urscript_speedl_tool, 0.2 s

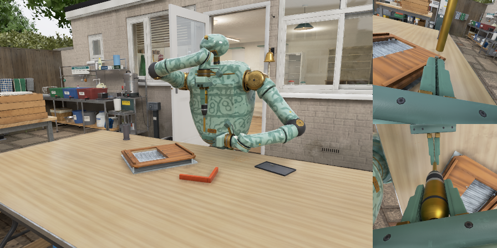R 85 133 1256, 0 100 0, -41 0 -91, 30. L 86 308 1255, -82 -1 57, 57 0 82, 2. Base. Camera 1182, 0 19 98, 100 2 0

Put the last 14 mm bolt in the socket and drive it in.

speedl(in_tool([-0.026, -0.008, 0.025, 0.00, 0.00, 0.00]), a=5) # right
rq_move(214) # right
speedl(in_tool([0.000, 0.000, 0.000, 0.00, 0.00, 0.00]), a=5) # left
rq_move(255) # left
set_base([0.000, 0.000, 0.00])
